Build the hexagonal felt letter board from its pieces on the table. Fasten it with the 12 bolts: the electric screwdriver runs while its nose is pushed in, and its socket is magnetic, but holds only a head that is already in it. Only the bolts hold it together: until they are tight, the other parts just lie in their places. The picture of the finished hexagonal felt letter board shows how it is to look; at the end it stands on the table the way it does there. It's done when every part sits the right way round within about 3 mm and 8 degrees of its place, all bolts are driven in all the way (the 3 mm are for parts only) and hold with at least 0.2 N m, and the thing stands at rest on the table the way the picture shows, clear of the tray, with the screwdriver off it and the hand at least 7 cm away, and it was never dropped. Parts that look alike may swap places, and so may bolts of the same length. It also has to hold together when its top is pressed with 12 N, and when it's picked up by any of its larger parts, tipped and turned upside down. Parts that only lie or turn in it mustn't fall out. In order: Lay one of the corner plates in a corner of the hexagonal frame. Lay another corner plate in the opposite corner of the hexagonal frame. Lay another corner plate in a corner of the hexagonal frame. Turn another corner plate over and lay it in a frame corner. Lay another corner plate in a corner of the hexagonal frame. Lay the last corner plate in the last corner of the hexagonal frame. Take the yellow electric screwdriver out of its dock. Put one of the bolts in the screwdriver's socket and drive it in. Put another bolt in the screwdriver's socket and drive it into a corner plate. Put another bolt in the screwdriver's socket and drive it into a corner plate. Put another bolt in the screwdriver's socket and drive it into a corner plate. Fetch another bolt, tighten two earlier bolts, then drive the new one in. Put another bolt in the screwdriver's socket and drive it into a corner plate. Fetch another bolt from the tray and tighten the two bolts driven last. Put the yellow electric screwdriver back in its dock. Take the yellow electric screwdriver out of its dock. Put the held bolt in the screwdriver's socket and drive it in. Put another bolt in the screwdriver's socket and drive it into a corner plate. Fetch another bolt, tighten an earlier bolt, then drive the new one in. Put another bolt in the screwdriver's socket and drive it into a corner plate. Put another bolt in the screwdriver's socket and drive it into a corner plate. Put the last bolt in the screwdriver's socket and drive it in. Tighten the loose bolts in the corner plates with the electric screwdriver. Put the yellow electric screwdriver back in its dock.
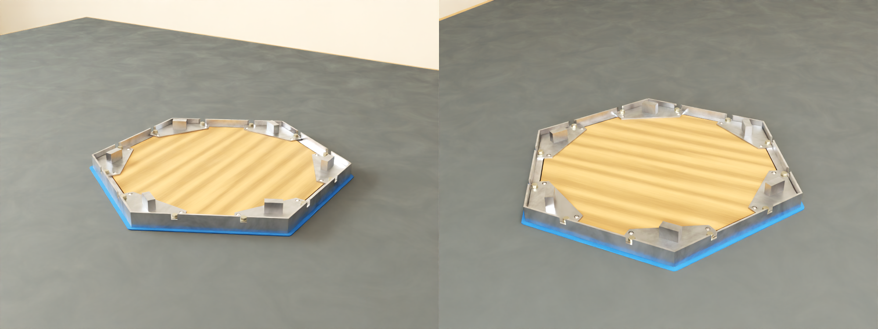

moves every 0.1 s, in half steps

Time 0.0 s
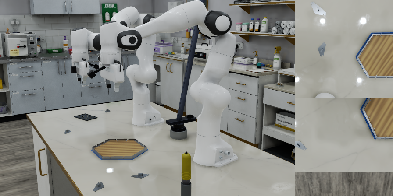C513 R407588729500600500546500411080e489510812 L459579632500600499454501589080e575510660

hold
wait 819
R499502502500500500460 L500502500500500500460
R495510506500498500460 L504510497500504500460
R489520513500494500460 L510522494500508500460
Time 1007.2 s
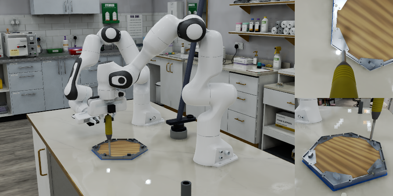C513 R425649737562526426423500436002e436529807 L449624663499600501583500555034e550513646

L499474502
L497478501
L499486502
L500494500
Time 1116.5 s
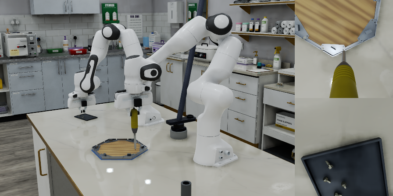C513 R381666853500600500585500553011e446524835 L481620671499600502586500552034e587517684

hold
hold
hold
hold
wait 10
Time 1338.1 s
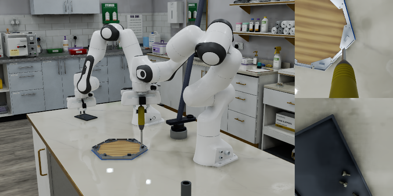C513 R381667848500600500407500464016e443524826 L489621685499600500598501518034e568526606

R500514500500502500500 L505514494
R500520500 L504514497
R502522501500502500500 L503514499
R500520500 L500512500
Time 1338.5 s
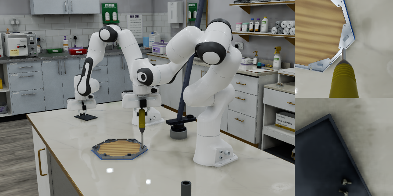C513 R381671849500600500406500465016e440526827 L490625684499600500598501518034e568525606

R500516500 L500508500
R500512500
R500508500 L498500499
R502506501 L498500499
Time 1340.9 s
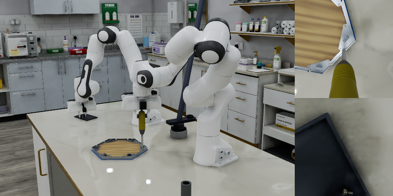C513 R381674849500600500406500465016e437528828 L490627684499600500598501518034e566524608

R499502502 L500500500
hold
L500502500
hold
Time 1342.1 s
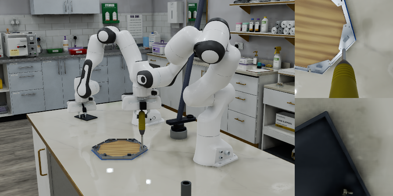C513 R381674849500600500406500465016e437529828 L490627684499600500598501518034e566524608

hold
hold
hold
hold
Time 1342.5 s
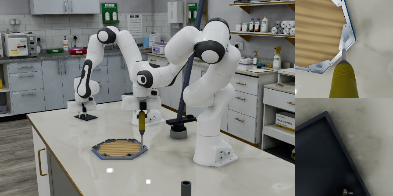C513 R381674849500600500406500465016e437529828 L490627684499600500598501518034e566524608

hold
hold
hold
hold
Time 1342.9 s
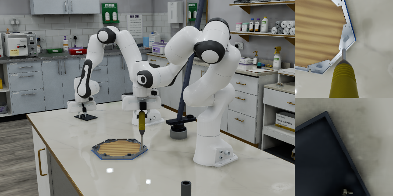C513 R381674849500600500406500465016e437529828 L490627684499600500598501518034e566524608

hold
hold
hold
hold
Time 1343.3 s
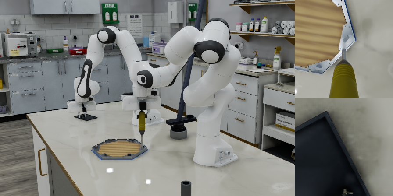C513 R381674849500600500406500465016e437529828 L490627684499600500598501518034e566524608

hold
hold
hold
hold
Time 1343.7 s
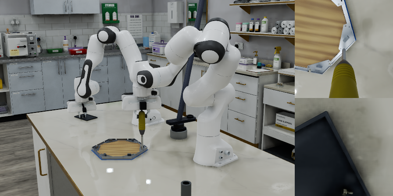C513 R381674849500600500406500465016e437529828 L490627684499600500598501518034e566524608

hold
hold
hold
hold
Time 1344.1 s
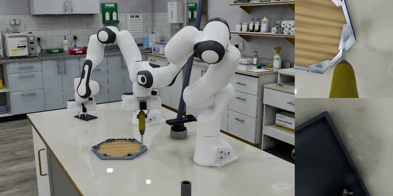C513 R381674849500600500406500465016e437529828 L490627684499600500598501518034e566524608

hold
hold
hold
hold
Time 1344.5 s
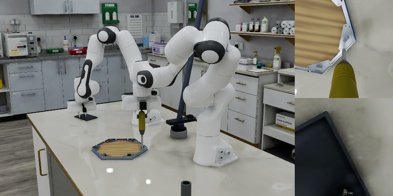C513 R381674849500600500406500465016e437529828 L490627684499600500598501518034e566524608

hold
hold
hold
hold
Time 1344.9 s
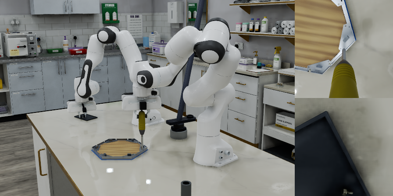C513 R381674849500600500406500465016e437529828 L490627684499600500598501518034e566524608

hold
hold
hold
hold
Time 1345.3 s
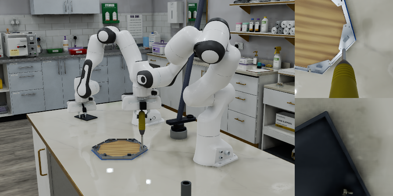C513 R381674849500600500406500465016e437529828 L490627684499600500598501518034e566524608

hold
hold
hold
hold
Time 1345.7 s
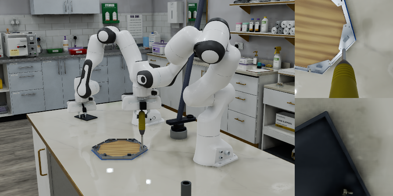C513 R381674849500600500406500465016e437529828 L490627684499600500598501518034e566524608

hold
hold
hold
hold
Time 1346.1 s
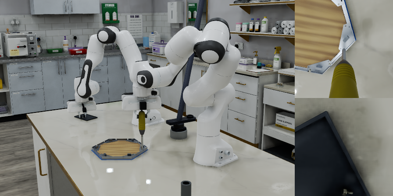C513 R381674849500600500406500465016e437529828 L490627684499600500598501518034e566524608

hold
hold
hold
hold
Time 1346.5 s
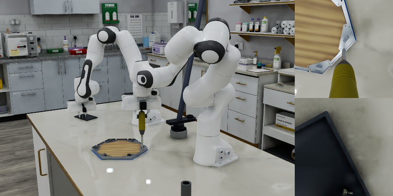C513 R381674849500600500406500465016e437529828 L490627684499600500598501518034e566524608

hold
hold
hold
hold
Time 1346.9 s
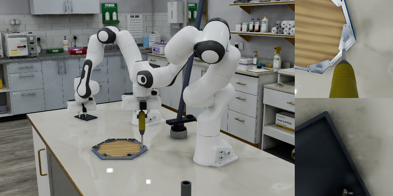C513 R381674849500600500406500465016e437529828 L490627684499600500598501518034e566524608

hold
hold
hold
hold
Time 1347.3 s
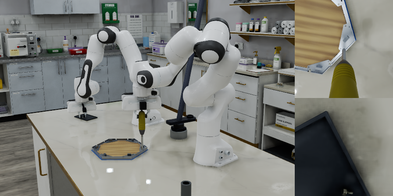C513 R381674849500600500406500465016e437529828 L490627684499600500598501518034e566524608

hold
hold
hold
hold
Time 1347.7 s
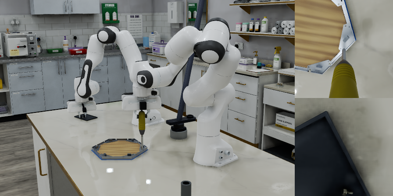C513 R381674849500600500406500465016e437529828 L490627684499600500598501518034e566524608

hold
hold
hold
hold
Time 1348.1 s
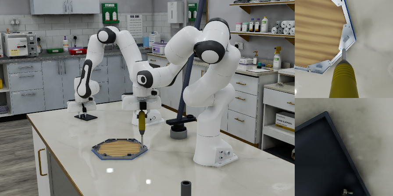C513 R381674849500600500406500465016e437529828 L490627684499600500598501518034e566524608

hold
hold
hold
hold
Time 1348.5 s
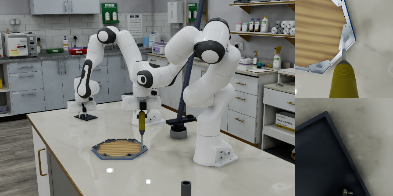C513 R381674849500600500406500465016e437529828 L490627684499600500598501518034e566524608

hold
hold
hold
hold
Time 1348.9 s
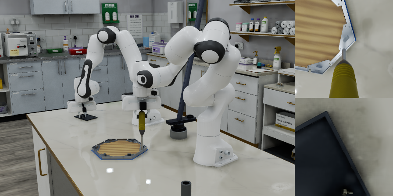C513 R381674849500600500406500465016e437529828 L490627684499600500598501518034e566524608

hold
R500500500500500500494
hold
hold
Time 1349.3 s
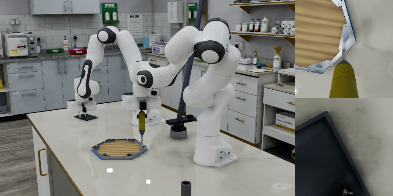C513 R381674849500600500406500465011e437529828 L490627684499600500598501518034e566524608

hold
hold
hold
hold
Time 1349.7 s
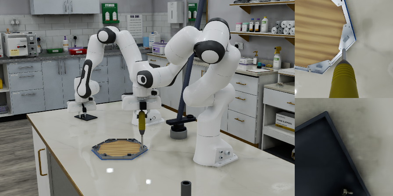C513 R381674849500600500406500465011e437529828 L490627684499600500598501518034e566524608

R500498500
R499496502
R499492502
R500492500
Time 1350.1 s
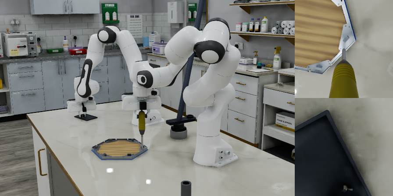C513 R381673849500600500406500465011e438528828 L490627684499600500598501518034e566524608

R500492500
R500494500
hold
hold
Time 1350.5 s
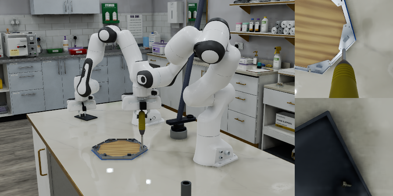C513 R381672849500600500406500465011e439527827 L490627684499600500598501518034e566524608

hold
hold
hold
hold
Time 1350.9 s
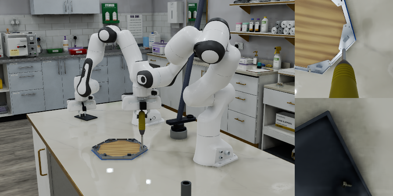C513 R381672849500600500406500465011e439527827 L490627684499600500598501518034e566524608

hold
hold
hold
hold
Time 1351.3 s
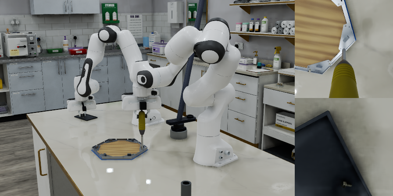C513 R381672849500600500406500465011e439527827 L490627684499600500598501518034e566524608

hold
hold
hold
hold
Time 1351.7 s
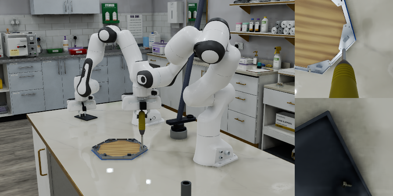C513 R381672849500600500406500465011e439527827 L490627684499600500598501518034e566524608

hold
hold
hold
hold
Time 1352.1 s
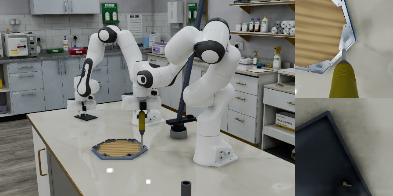C513 R381672849500600500406500465011e439527827 L490627684499600500598501518034e566524608

R504500502 L500502500
R507500504 L500504500
R508502506500498500500 L500508500
R508504506 L500510500
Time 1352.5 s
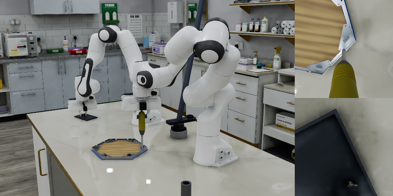C513 R383672850500600500407500464011e439527828 L490628684499600500598501518034e566524608

R506506505 L500510500
R502508501
R500506500
R500504500500500500505
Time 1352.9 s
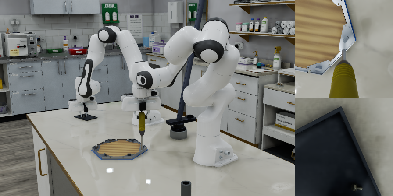C513 R383673850500600500407500464011e438528828 L490628684500600499598500518034e565524609

hold
R500502500
hold
hold
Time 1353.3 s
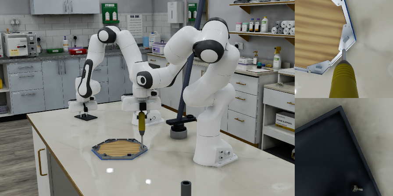C513 R383674850500600500407500464016e438528829 L490628684500600500598500518034e565524609

hold
hold
L501508498
hold
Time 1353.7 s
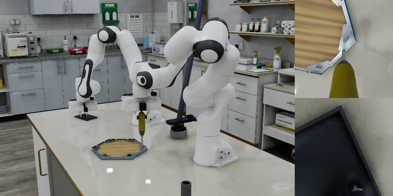C513 R383674850500600500407500464016e438528829 L490629684500600500598500518034e565524609

R500498500
R500494500 L502506501
R500490500500494500500
R500488500500484500493
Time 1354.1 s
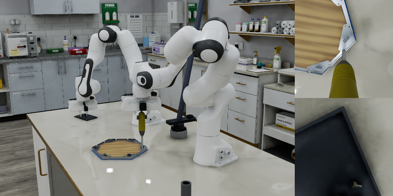C513 R383672850500600500408500461016e439527828 L490629684500600499598501518034e565524609

R502486501500468500500
R502486501500450500500
R502490501500432500500 L501508498
R503496499500420500500
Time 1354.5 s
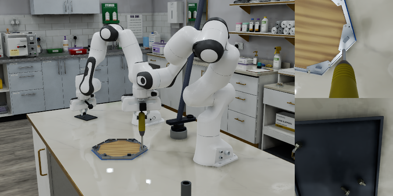C513 R384670850500600500433500426008e442525830 L490629684500600500598500518034e565524609

R503498499500414500500
R503498499500412500500
R503498499500412500500
R502496501500412500500
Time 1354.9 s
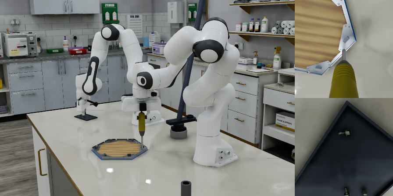C513 R384669850500600501495501400008e444525834 L490629684500600500598500518034e565524609

R502496501498412499500 L502504501
R500498500498412499500 L502500501
R501498498499414502500 L501498498
R503498499499414502500e515502528 L501498498
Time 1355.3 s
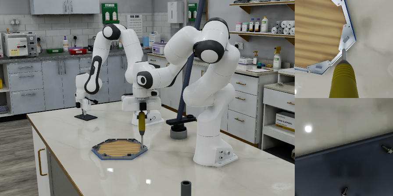C513 R385669850500600500559500419008e447525839 L490628684499600500598501518034e565524608

R504498500500412500500
R503498499500412500500
R501498498498412499500 L500500500
R502498501498414499500
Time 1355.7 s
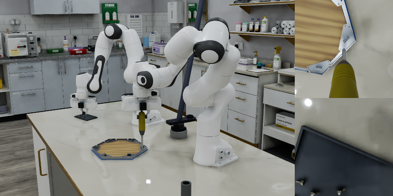C513 R385668850501600500597500475008e450525844 L490628684499600500598501518034e566524608

R502498501500414500500
R502498501500412500500
R503498499500412500500
R502496501499412502500
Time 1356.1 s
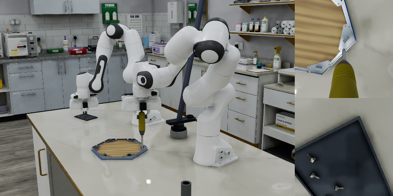C513 R385668850500600501591500542008e452526848 L490628684499600500598501518034e566524608

R502496501498412499500
R502498501498414499500
R501498498500414500500e516506526
R503496499500412500500
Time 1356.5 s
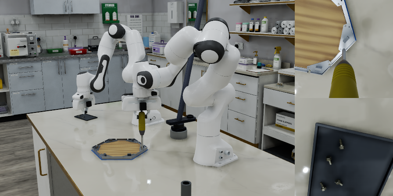C513 R386667850500600501544499590008e455527853 L490628684499600500598501518034e566524608

R503496499500418500500
R503498499500430500500
R502500501498448499500
R500498500498466499500
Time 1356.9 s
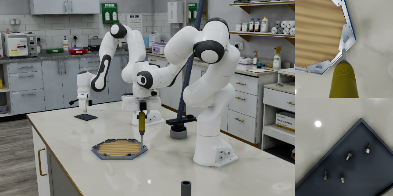C513 R386667850500600500497500600008e458528857 L490628684499600500598501518034e566524608

R500500500500482500500
R500500500
R502500501500500500500
R500500500
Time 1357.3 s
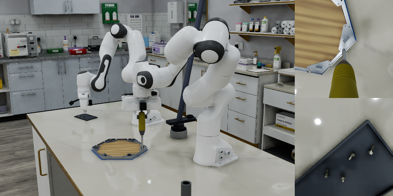C513 R386666850500600500491500600008e459528857 L490628684499600500598501518034e566524608

hold
hold
hold
hold
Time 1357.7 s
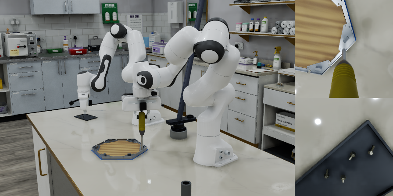C513 R386667850500600500491500600008e459528857 L490628684499600500598501518034e566524608

hold
hold
hold
hold
